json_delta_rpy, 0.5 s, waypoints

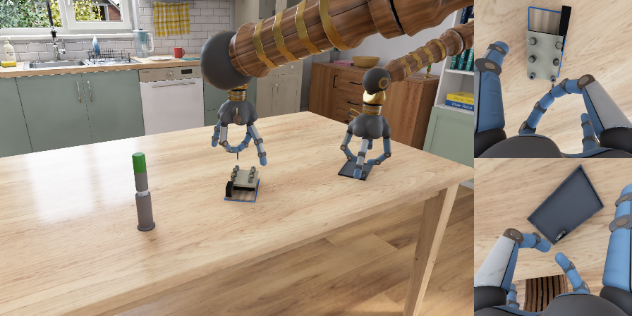R 489 -354 57, 0 0 -100, -95 -32 0, 19, tips 0 -20 162, 144 0 160, 0 19 163, -146 0 157. L 787 -39 104, 0 -1 -100, 0 100 -1, 0, tips 0 9 162, 116 0 177, 0 -10 162, -116 0 177. Base. Camera 19 726 524, 66 -65 -38, -70 -71 0

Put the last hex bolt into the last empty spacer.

{"right": {"position": {"x": 0.1, "y": 0.1, "z": 0.0}, "thumb": {"thumb_x": 0.0, "thumb_y": 0.7, "thumb_z": -0.1}, "index": {"index_x": 3.5, "index_y": 0.0, "index_z": -3.4}, "middle": {"middle_x": 0.0, "middle_y": -0.2, "middle_z": -0.8}, "ring": {"ring_x": 0.2, "ring_y": 0.0, "ring_z": 0.8}}, "left": {"position": {"x": 2.0, "y": -0.6, "z": -22.7}, "rotation": {"roll": -0.8, "pitch": 0.2, "yaw": 0.0}, "thumb": {"thumb_x": 0.0, "thumb_y": -2.8, "thumb_z": -1.6}, "index": {"index_x": -0.1, "index_y": 0.0, "index_z": 0.0}, "middle": {"middle_x": 0.3, "middle_y": 6.9, "middle_z": -5.0}, "ring": {"ring_x": -0.1, "ring_y": 0.0, "ring_z": -0.1}}, "base": {"forward": 0.3, "left": -0.2, "turn_left": 0.0}}
